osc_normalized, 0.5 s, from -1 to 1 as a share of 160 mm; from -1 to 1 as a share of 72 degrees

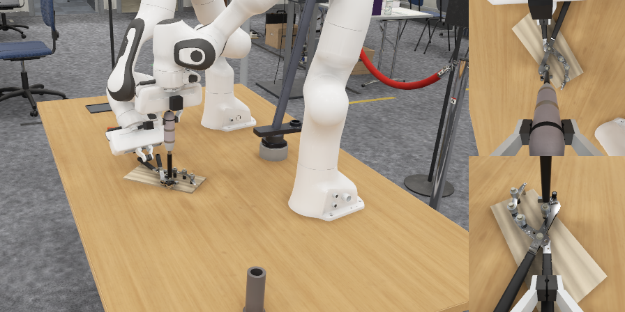R 447 -27 810, -16 73 -66, 98 22 0, 2. L 415 108 982, 0 -2 -100, -98 -18 0, 32. Camera 856 1509 1522, -39 -83 -41, -91 41 4

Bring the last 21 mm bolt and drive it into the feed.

[0.000, 0.000, 0.000, 0.000, 0.000, 0.000, 0.85, 0.003, -0.002, -0.033, 0.000, 0.000, 0.000, 1.00]
